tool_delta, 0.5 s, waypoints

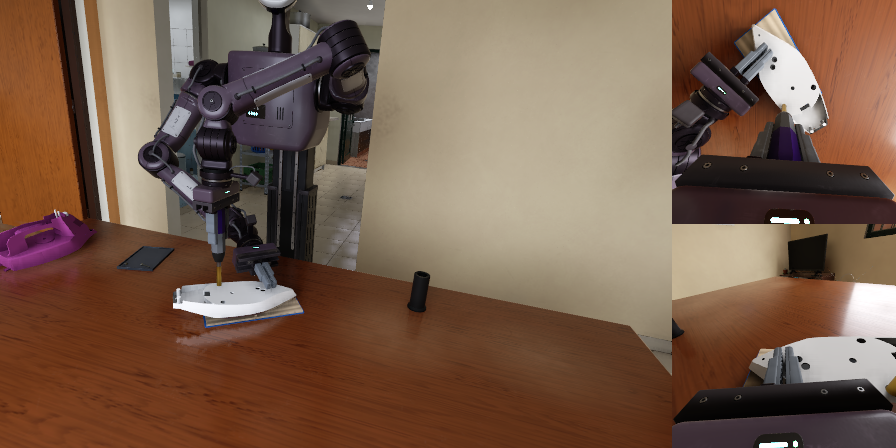R -122 439 811, 51 28 -81, -84 0 -53, 4. L -241 323 795, 0 100 -1, -28 -1 -96, 29. Base. Camera 493, 3 32 95, 100 -8 0

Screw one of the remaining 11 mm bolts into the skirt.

R489501500500497500503 L500500504501499500471 B500500500
